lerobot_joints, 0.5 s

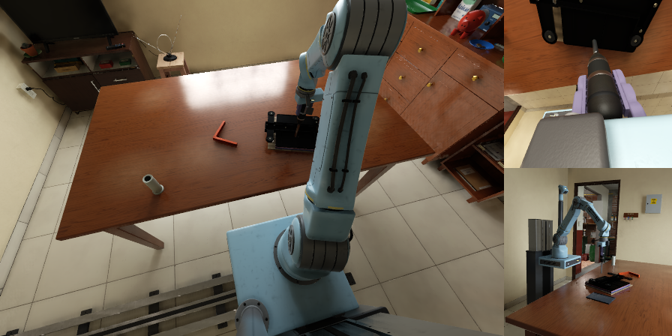R joints 19 33 0 100 -14 55 -34, 551 -166 225, 1 1 -100, 0 -100 -1, 33. Torso joints 537. Base. Camera 8 168 751, 52 -13 -84, -24 -97 0
{"j1.pos": 18.9, "j2.pos": 32.8, "j3.pos": 0.0, "j4.pos": 99.9, "j5.pos": -13.7, "j6.pos": 54.5, "j7.pos": -34.0, "grip.pos": 46, "t1.pos": 537.0, "forward.pos": 0.0, "left.pos": 0.0, "turn_left.pos": 0.0}

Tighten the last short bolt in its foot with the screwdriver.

{"j1.pos": 7.8, "j2.pos": 32.9, "j3.pos": 0.3, "j4.pos": 98.5, "j5.pos": -14.3, "j6.pos": 55.9, "j7.pos": -22.9, "grip.pos": 0, "t1.pos": 537.1, "forward.pos": 0.0, "left.pos": 0.1, "turn_left.pos": 0.0}
